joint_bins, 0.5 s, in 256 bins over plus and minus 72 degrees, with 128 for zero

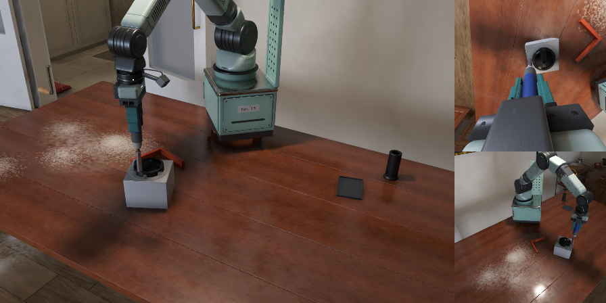R joints -41 39 7 84 -5 57 67, 383 368 270, 0 0 -100, -30 -96 0, 30. Camera 419 1519 820, -21 -85 -49, -97 24 1

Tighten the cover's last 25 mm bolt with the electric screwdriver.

127 128 128 130 128 127 129 0
